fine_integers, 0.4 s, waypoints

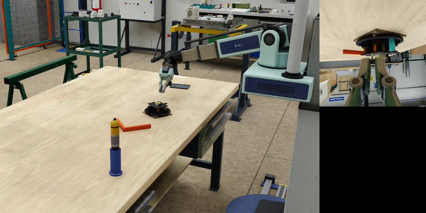R 621 -4 844, -13 83 -55, -99 -14 3, 6. Base. Camera -200 1900 1488, 38 -86 -34, -91 -41 2
62064,-403,84407,-17486,15437,9680,613,0,0,0

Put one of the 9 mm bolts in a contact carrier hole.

61822,9031,85512,-15487,13485,11833,0,0,2,0
